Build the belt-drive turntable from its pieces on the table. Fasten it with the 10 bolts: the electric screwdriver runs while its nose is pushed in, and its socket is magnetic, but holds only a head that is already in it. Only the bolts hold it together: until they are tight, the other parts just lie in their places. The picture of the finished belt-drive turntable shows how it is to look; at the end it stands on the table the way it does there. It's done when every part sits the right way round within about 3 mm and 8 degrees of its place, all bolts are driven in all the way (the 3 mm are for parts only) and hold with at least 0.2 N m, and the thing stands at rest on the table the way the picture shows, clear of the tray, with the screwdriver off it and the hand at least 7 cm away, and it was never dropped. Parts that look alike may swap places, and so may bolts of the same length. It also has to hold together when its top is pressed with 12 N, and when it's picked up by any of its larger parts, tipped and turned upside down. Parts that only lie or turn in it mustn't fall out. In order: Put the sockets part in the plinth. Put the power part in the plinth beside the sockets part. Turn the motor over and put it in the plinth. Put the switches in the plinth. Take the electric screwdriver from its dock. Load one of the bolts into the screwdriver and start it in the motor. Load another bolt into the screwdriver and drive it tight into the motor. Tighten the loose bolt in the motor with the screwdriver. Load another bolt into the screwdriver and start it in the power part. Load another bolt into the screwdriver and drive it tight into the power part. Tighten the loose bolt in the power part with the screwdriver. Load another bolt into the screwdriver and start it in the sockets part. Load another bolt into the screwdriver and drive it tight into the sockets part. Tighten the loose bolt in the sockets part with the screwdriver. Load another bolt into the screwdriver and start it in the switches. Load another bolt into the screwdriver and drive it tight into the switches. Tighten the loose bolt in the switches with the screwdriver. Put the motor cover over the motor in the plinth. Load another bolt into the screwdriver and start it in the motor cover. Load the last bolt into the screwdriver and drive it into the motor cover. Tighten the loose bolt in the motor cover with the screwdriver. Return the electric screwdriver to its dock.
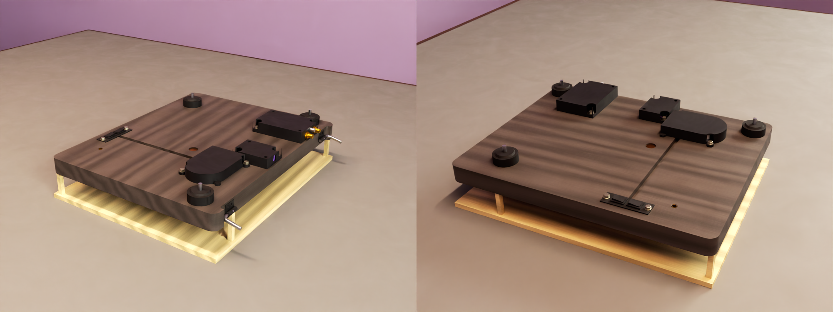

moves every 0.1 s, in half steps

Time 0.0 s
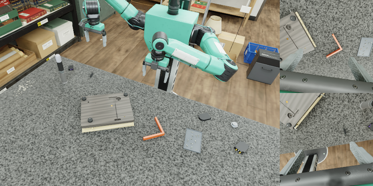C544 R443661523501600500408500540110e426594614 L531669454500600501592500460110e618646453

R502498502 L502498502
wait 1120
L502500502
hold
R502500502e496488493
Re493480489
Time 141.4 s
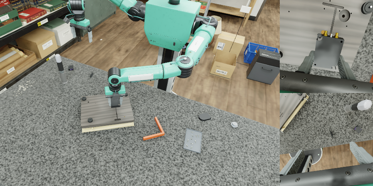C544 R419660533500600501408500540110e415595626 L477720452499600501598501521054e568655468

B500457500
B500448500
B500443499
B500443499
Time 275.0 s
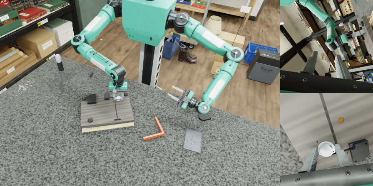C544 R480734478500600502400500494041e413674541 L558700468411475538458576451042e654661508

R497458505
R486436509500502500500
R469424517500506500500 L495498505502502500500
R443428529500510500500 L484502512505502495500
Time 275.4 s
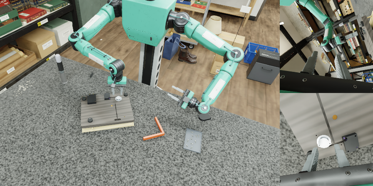C544 R477723479500600501400500496039e408668542 L558700468411475538457576451042e654661508

R419442543500514500503 L468506522512502489505
R410448547500518500500e428474555 L446510535520504481500
R410448547500518500500 L431514547525504476500
R412446545500518500500 L418520555531504473500
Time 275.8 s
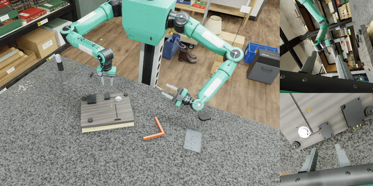C544 R462712487500600501400500506042e394662553 L550702472410479537464585461047e653661507

R410450545500518500503 L413524561534504470500
R409450543500518500500 L407522558536504467500
R408450546500516500500e446470568 L406522554536502467503
R406450548500516500500 L404520555536500467500
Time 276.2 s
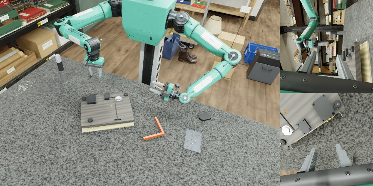C544 R441701497500600500402500520045e381657567 L528708485407491536486598488050e649664504

R407448550500518500503 L405518559536498469500
R407450550500518500500 L405518561536496469500
R406450548500516502500 L407520560536496469504
R406454548502516502500 L408522558536494469500
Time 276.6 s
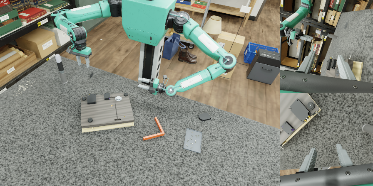C544 R421690507500600500405500532048e371651584 L508713497406503533508599515054e641668497

R404460548502514500500e472474576 L410524555536492469500
R403468551500510500500 L410522555536492469500e426516453
R401476553500506500505 L410518557537492471504e415512450
R399490554500504500500 L410520557537490471500e410516455
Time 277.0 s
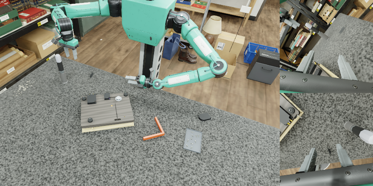C544 R401684517501600500408500539050e366647601 L489718509406514530527587542058e626671488

R398496550 L410520557537488471500e409530467
R405500550500500502497 L410520557535486472500
R418500545 L411520559535484472504
R438498535 L411520561535484474500e427620541
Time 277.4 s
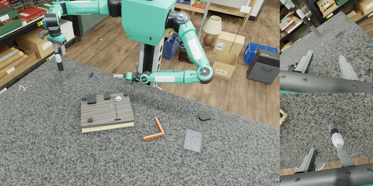C544 R381684527501600500408500540050e364646617 L470723521407526527538566565062e608683485

R460498521 L413520561535482474500
R482498510 L413522559535482474500e423652595
R497498503 L410522553535478476504e412648616
L410522553535476476500e400638638
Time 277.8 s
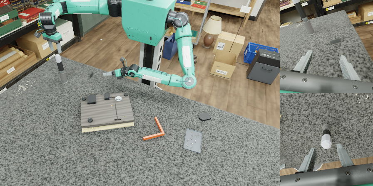C544 R375684530500600500408500540050e364645620 L451727533410537524539539584066e591712502

L409522551534476476500e392622656
L409522551532474476500e383600670
L415526548532474476503e384574676
L431542540526476480500e406550671
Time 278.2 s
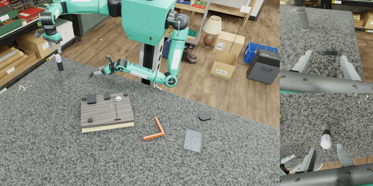C544 R375684530500600500408500540050e364645620 L431732545414547521529511595069e568733535

L451558528519482485500e433530648
L476560514510488491500
L496546501
L505524495
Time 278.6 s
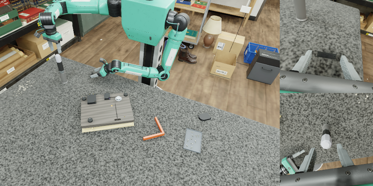C544 R375684530500600500408500540050e364646620 L425743549416551518521499598069e560737555

L503508497
hold
hold
hold
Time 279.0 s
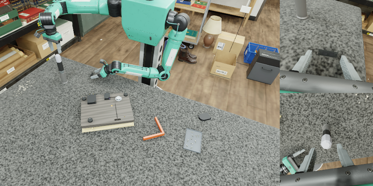C544 R375684530500600500408500540050e364646620 L425744549416552518521500598069e560737555

hold
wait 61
L501500504500500500503
L494504508
L486508511500502500492
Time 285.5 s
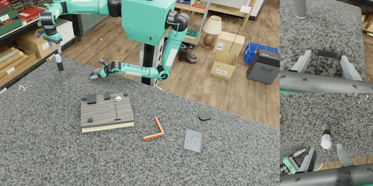C544 R375684530500600500408500540050e364646620 L424745550416552518521500598072e560737556

L486508509
L489506505
L492502502
hold
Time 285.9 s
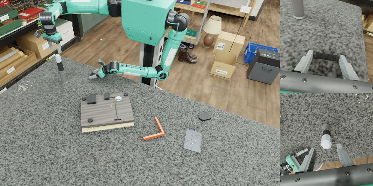C544 R375684530500600500408500540050e364646620 L421747550416552519522500598063e557737556

L500500502
L502500502500500500503
hold
L502498500498500500495
